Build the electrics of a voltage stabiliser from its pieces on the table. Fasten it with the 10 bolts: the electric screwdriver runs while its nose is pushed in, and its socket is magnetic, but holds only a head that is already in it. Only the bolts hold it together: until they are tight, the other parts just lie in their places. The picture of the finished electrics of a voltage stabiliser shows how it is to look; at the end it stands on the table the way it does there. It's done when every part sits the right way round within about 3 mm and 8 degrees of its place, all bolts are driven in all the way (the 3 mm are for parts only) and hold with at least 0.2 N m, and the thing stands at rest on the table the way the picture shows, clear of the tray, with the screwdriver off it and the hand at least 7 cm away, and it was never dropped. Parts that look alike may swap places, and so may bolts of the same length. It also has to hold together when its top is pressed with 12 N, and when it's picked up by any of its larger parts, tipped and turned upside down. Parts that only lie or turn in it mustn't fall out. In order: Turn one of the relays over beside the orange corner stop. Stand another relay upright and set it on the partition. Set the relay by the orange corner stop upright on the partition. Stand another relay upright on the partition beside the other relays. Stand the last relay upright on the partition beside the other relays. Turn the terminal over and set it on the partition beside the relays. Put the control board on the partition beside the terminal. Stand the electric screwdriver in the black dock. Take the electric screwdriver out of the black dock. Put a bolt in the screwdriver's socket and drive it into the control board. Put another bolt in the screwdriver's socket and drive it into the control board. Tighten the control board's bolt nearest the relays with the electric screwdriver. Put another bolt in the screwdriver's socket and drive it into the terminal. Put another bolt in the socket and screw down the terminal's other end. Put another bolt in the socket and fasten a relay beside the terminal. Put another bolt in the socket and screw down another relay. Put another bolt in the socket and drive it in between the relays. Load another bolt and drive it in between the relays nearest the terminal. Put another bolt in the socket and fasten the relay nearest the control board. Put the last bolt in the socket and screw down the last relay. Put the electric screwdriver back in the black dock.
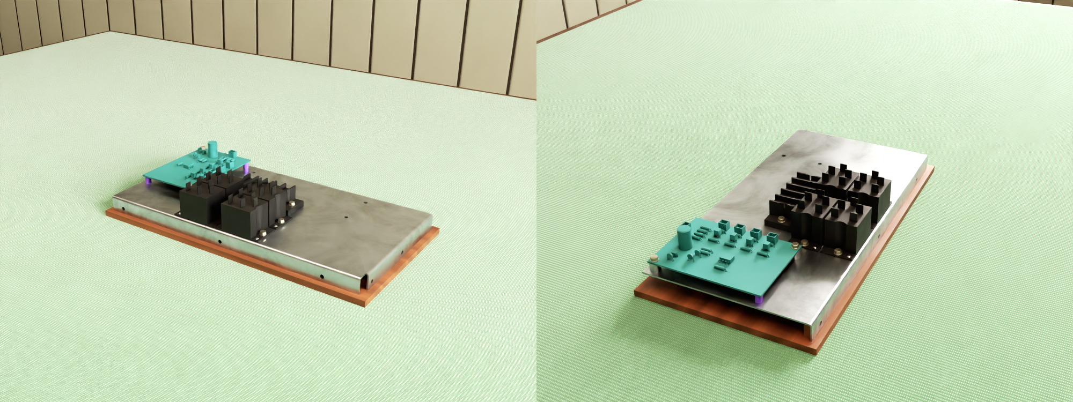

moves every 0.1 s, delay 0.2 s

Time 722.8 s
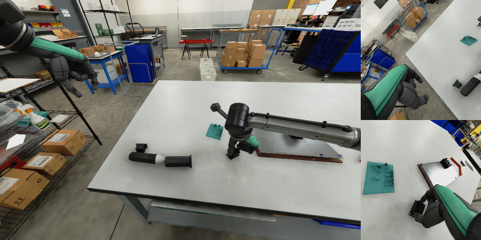C539 R555601326488599495590513542014t515527624i515566625m507545563r489543556l478542551e608540269 L434536336500600501462501407021t515478624i515428626m506457574r490459566l478461559e380531256 E506525

E389494
E375493
E379493
E401494
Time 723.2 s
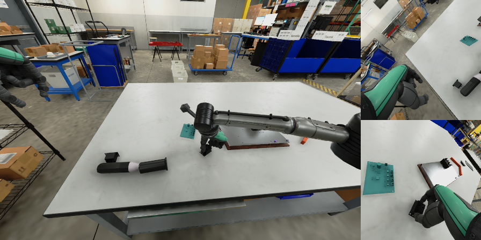C538 R528601336490599492576513564014t515527624i515566625m507545563r489543556l478542551e594540294 L408536314500600501487501401021t515478624i515428626m506457574r490459566l478461559e377532223 E491524

Rt501515496 E436496
hold
hold
hold
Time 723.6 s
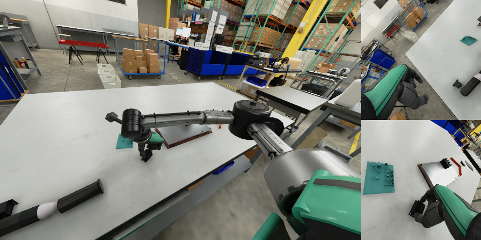C534 R483602336494599488544513589014t515527624i515566625m507545563r489543556l478542551e560541325 L382537269500600501528501404021t515478624i515428626m506457574r490459566l478461559e389533173 E466522

hold
hold
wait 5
R501495500500499500500
R501485500500496500500
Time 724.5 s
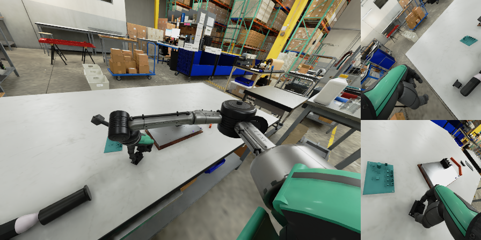C533 R475603335495599488538513592014t515527624i515566625m507545563r489543556l478542551e553541329 L380537260500600501535501406021t515478624i515428626m506457574r490459566l478461559e394533165 E462522

R500477502500492500500
R501476504500486500500
R503479508500482500500e516487501
R506483512500481500500 Le499501501
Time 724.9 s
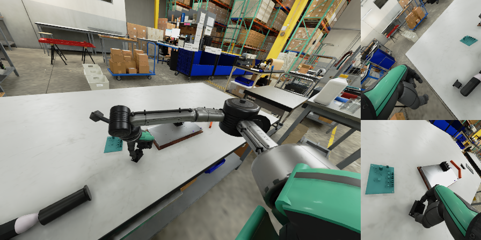C533 R475598335495599487532513594014t515527624i515566625m507545563r489543556l478542551e554539329 L380537260500600501535501406021t515478624i515428626m506457574r490459566l478461559e394533165 E462522

R508487514500481500500
R509488516500481500500
R511495515500481500500
R510496516500482500500
